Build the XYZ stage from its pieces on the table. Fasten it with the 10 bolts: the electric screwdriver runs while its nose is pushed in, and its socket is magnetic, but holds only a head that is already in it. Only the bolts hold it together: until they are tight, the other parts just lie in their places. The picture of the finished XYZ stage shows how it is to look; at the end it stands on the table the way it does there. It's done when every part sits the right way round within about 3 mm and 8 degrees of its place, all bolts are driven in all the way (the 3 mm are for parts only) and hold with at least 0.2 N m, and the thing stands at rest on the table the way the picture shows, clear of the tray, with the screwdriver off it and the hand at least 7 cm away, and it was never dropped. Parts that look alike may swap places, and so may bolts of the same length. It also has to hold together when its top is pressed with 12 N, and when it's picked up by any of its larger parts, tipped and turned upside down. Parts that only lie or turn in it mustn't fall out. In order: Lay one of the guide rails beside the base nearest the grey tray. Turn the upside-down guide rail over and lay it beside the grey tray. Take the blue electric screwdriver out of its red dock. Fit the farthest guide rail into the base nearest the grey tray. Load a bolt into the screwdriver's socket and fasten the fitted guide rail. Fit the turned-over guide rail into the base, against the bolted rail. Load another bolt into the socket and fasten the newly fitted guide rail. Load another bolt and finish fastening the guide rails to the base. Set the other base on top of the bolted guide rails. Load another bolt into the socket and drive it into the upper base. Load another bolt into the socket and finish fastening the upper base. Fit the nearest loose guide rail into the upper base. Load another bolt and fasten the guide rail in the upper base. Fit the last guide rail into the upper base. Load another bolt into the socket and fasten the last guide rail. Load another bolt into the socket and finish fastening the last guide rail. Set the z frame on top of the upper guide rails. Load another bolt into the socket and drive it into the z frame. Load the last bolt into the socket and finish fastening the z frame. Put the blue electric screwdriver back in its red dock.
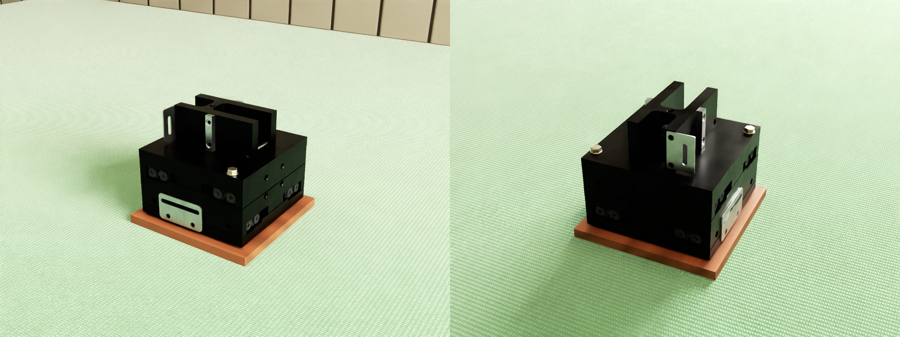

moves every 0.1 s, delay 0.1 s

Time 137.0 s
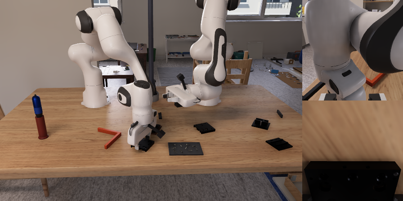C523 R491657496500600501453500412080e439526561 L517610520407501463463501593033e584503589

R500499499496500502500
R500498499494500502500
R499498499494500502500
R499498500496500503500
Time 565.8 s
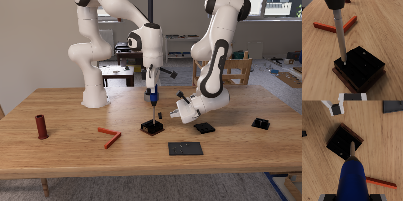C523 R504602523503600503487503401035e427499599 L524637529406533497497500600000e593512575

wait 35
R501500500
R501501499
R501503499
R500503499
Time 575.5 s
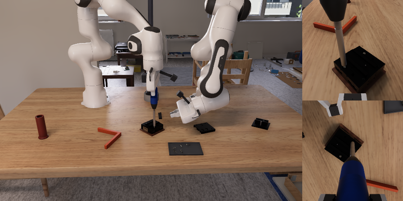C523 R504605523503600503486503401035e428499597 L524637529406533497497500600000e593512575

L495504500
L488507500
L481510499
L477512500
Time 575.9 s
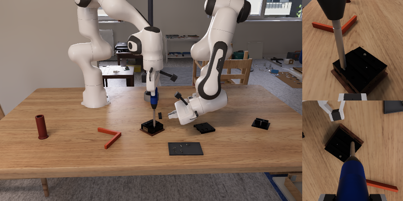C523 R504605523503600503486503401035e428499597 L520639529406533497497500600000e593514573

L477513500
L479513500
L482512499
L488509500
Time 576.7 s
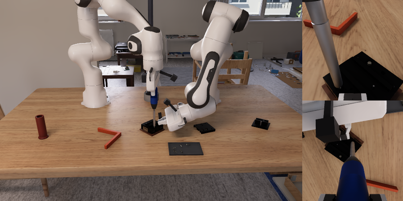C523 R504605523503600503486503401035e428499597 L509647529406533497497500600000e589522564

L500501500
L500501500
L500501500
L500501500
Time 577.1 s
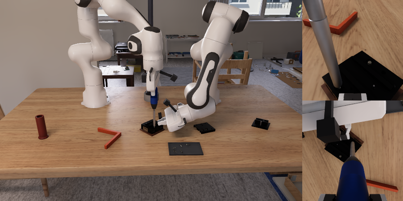C523 R504605523503600503486503401035e428499597 L508648529406533497497500600000e589523563

hold
L500501500
L500502500
hold
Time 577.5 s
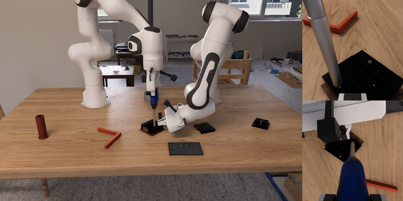C523 R504605523503600503487503401035e428499597 L508649529406533497497500600000e589523563

L500501500
L500501500
L500502500
hold
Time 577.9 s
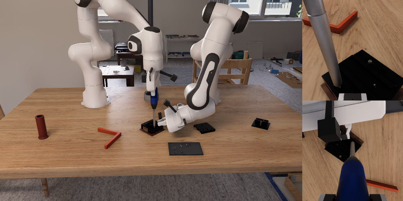C523 R504605523503600503487503401035e428499597 L508649529406533497497501600000e589524563

L501503500
hold
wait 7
R500501500
R500503500
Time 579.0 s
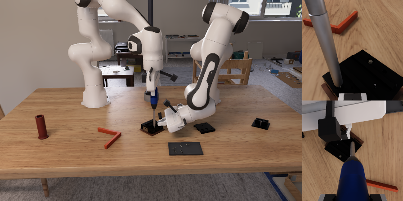C523 R504605523503600503486503401035e428499597 L508649529406533497497501600000e589524562

R500504500
R500503499
R500504500
R500505500
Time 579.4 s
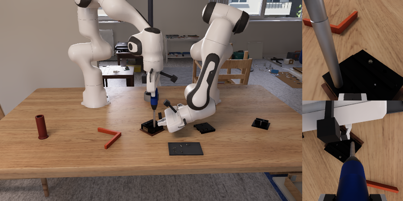C523 R504606523503600503487504401035e428500596 L508649529406533497497501600000e589524562

hold
R499504500
R499505500
hold
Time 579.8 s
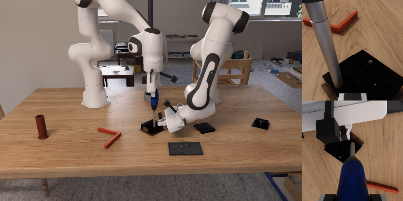C523 R504607523503600503487504401035e428500596 L508649529406533497497501600000e589524562

hold
hold
hold
hold
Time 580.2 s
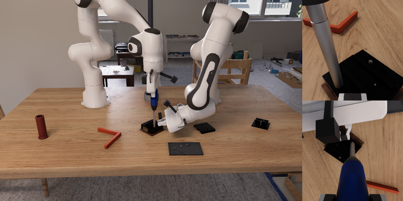C523 R504607523503600503487504401035e428500596 L508649529406533497497501600000e589524562

R500505500
R500506500
hold
R499505500
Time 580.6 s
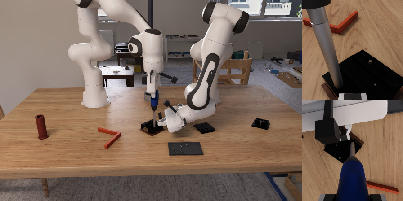C523 R504607523502600503487504401035e429500595 L508649529406533497497501600000e589524562

hold
R499506500
hold
R499506501
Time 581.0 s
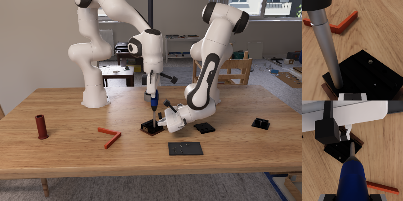C523 R504608523503600504487504401035e429500595 L508649529406533497497501600000e589524562

hold
hold
hold
hold
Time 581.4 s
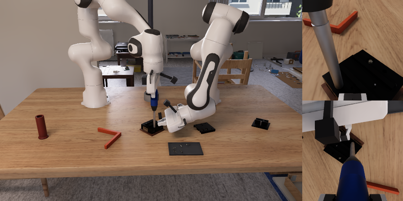C523 R504608523503600503487504401035e428500595 L508649529406533497497501600000e589524562

hold
hold
hold
hold
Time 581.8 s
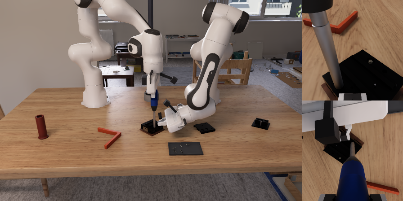C523 R504608523503600503487504401035e428500595 L508649529406533497497501600000e589524562

R500506500
hold
hold
hold
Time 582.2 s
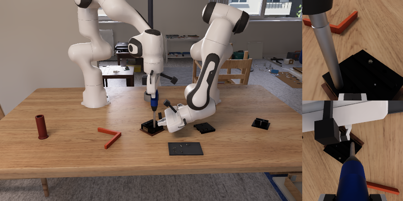C523 R504608523502600503487504401035e429500595 L508649529406533497497501600000e589524562

hold
hold
hold
hold
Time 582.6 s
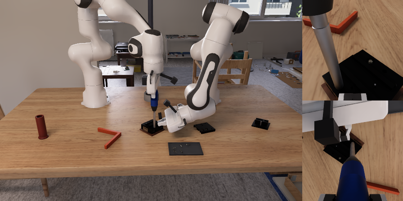C523 R504608523502600503487504401035e429500595 L508649529406533497497501600000e589524562

R499505500
R499506500
hold
hold
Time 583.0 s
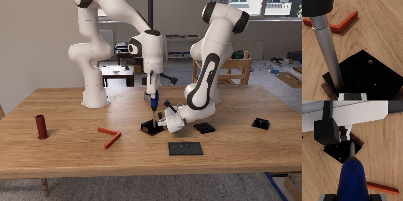C523 R504608523503600504487504401035e429500595 L508649529406533497497501600000e589524562

hold
hold
hold
hold
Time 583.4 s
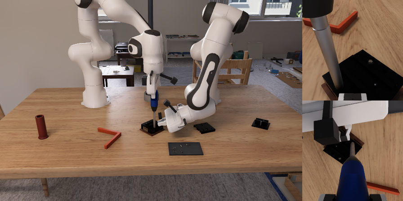C523 R504608523503600504487504401035e429500595 L508649529406533497497501600000e589524562

hold
R499506500
hold
hold
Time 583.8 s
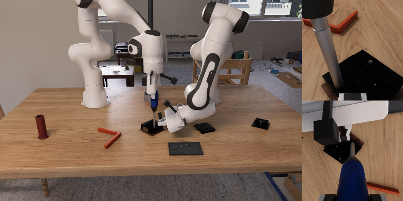C523 R504609523503600504487504401035e429500595 L508649529406533497497501600000e589524562

hold
hold
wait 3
R499507501
hold
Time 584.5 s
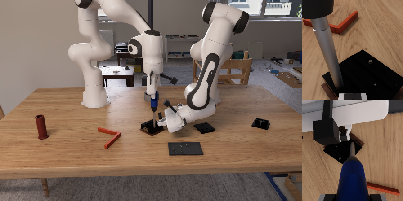C523 R504609523503600504487504401035e429500595 L508649529406533497497501600000e589524562

hold
hold
hold
hold
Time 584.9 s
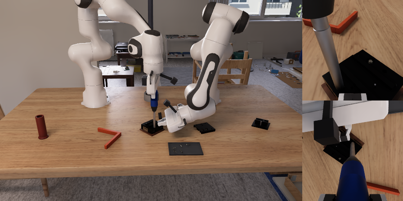C523 R504609523503600503487504401035e429500595 L508649529406533497497501600000e589524562

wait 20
R499506500
R499503500
R499499500
R500493501
R500489501
R500484500
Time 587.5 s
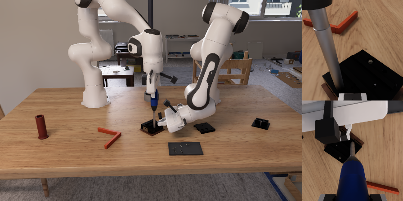C523 R504607523503600503486504401035e428500596 L508649529406533497497501600000e589524563

R501482499
R500483500
R496484500 L501502501
R487484498 L503498501
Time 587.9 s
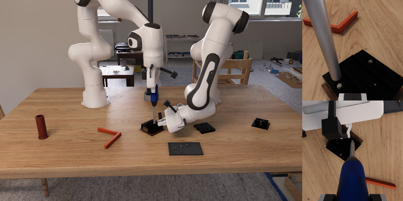C523 R504601523503600503486503401035e427499599 L508649529406533497497501600000e589524562

R475485496 L506493501
R461488495 L510486499
R451490494499500501500 L511483500500502497540
R447491494 L510486503499506492540
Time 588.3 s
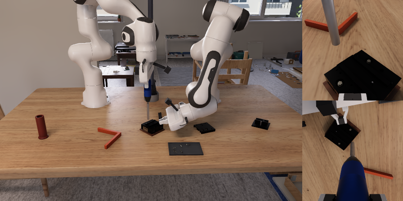C523 R494595521503600503487503401035e423496606 L511646529406533497497500600000e589521565

R446490496 L506491507498510486540
R445490497500501502500 L504498510498515478540
R445489497 L502502511496519473540
R445490497499500501500 L501503511494521472540
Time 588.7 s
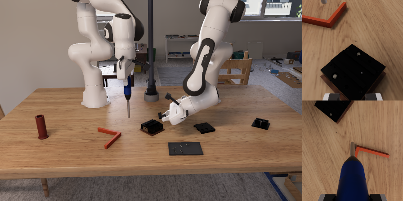C523 R470591519502600502487502401035e416495616 L514642532415551509511501599033e585512574

R446491496499500501500 L501503511491522474532
R450492495 L501503511489523476500
R458492495 L500503512488525478500
R472493496499500501500 L499502513487526480500
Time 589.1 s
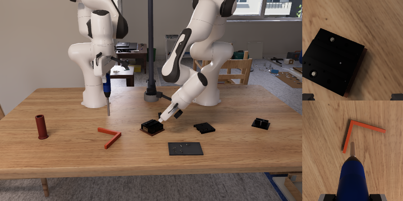C523 R448588518501600501487501401035e412495624 L515643536445580524543502590080e577508582

R485496498 L500502513486528483500
L500502514486529486500
L500502515487531490500
L500503516488532493500
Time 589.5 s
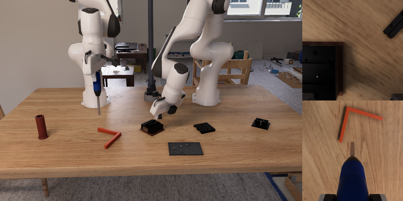C523 R439586517500600500487500401035e410495627 L515644541477595522576503565080e571506588

L499503515489533495500
R500499500 L498503516492533497500
L498502516494533499500
L498501516496534500500
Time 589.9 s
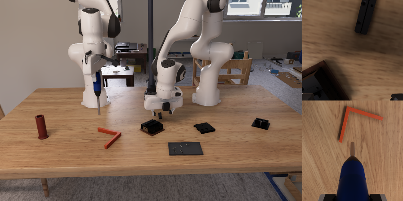C523 R440586517500600500487500401035e410495626 L515645548494599514598503521080e568505592

L498501516498534501500
L498502516500534501500
L499502516501534501500
L499501517501534500500
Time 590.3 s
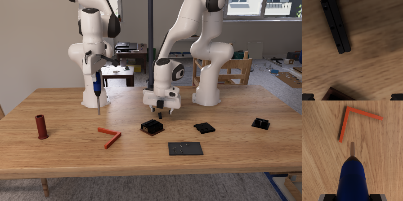C523 R440586517500600500487500401035e410495626 L514646555500599511595504469080e568504594

L499500517500533500500
L499501517500533501500
L499502516500534502500
L499502515500534503500
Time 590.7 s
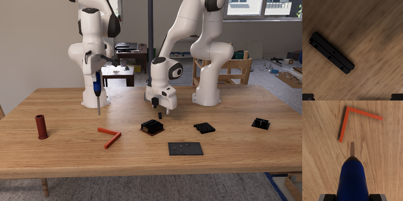C523 R440586517500600500487500401035e410495626 L513646562505599510567504426080e568503596

L498502515499533504500
L498503513498531506500
L498507512499526507500
L499513508500518505500
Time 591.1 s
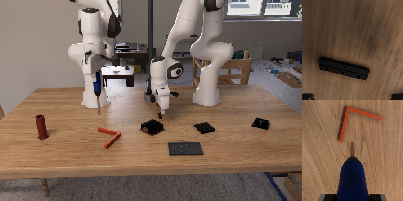C523 R440586517500600500487500401035e410495626 L513647569503600506522505403080e568503597

L499516505500510503500
L499513502
L500508501
L500503500
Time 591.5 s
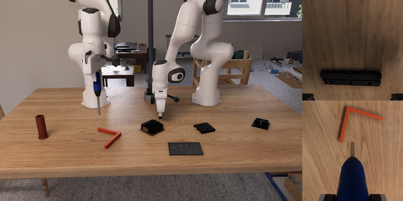C523 R440586517500600500487500401035e410495627 L512653571499600505503506400080e566506591

hold
hold
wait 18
L500501500
L500503500
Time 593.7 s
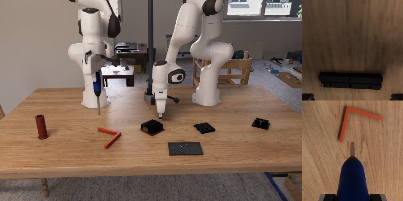C523 R440586517500600500487500401035e410495626 L512653571499600505504505400080e565507591

L501504501
L501505501
L501505501
L501505500
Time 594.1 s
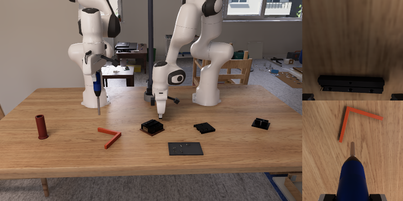C523 R440586517500600500487500401035e410495626 L512655571499600506503506400080e564508590

L501504500
L501503500
L500503501
L500503500
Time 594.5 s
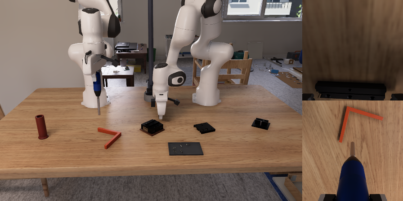C523 R440586517500600500487500401035e410495626 L513657572499600506504506400080e563509589

L500503500
L500502501
L499501504
L499500504
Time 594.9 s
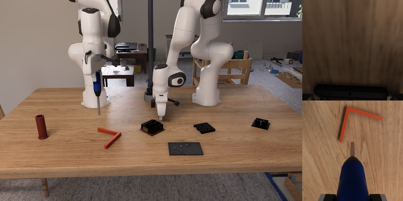C523 R440586517500600500487500401035e410495626 L513658572499600506504506400080e562509588

L500501503498500500500
L500502502497500500500
L500502503497500500500
L500502503498500500500
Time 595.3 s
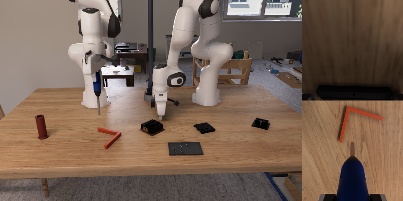C523 R440586517500600500487500401035e410495626 L512658573499600503504503400080e560509590

L500501503498500500500
L500501501498500500500
hold
L500501500
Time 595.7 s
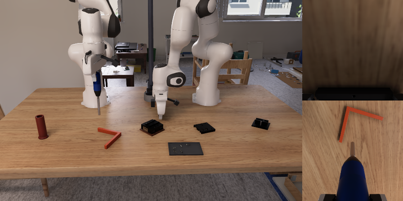C523 R440586517500600500487500401035e410495626 L512659574499600500504500400080e557509592

hold
hold
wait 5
L500500500500500500488
hold
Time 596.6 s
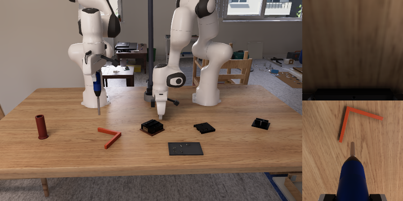C523 R440586517500600500487500401035e410495626 L512659574499600500504500400080e557510592

hold
hold
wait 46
L500499500
L500496500
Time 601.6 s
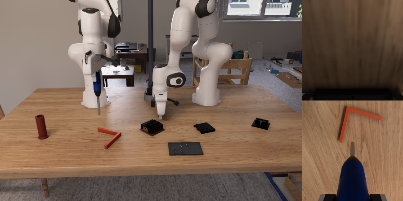C523 R440586517500600500487500401035e410495626 L512659574499600500504500400077e557510592

L500492499
L498486497500502500500
L496480493500505500500
L493477485500509500500
